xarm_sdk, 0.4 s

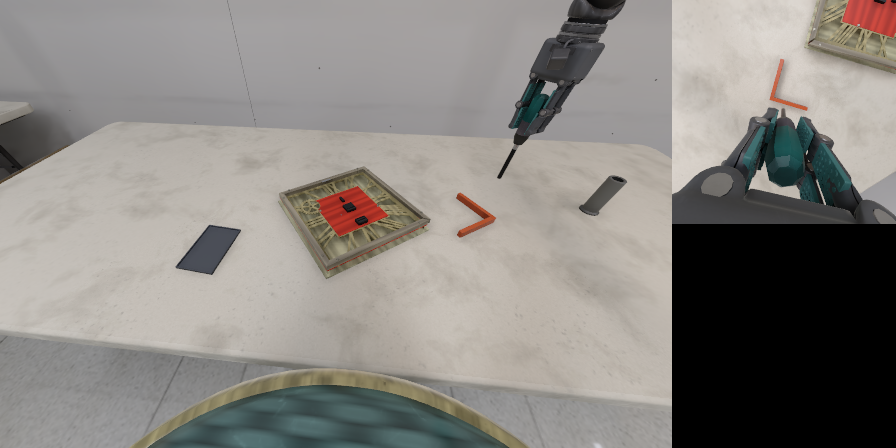R 728 -358 1033, -3 4 -100, 84 55 0, 27. Base. Head 6 44. Camera 131 9 1259, 71 8 -70, 11 -99 0
arm.set_servo_cartesian([728.1, -357.8, 1032.8, -180.0, -2.8, 123.2])
arm.set_gripper_position(205)
base.move(0.0, 0.0, 0.0)
head.move(6.3, 44.4)

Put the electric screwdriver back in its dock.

arm.set_servo_cartesian([742.6, -453.7, 1043.3, -179.9, -2.6, 123.1])
arm.set_gripper_position(10)
base.move(0.1, 0.0, 0.0)
